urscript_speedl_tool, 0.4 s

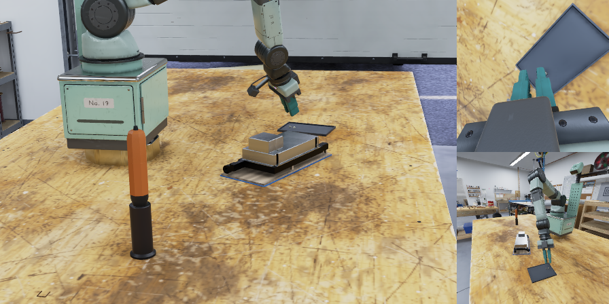R 173 508 2032, 29 83 47, 51 28 -81, 13. Camera 570, -1 30 95, 100 2 0

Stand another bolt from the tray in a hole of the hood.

speedl(in_tool([0.005, -0.008, -0.015, 0.13, 0.32, -0.61]), a=5)
rq_move(211)
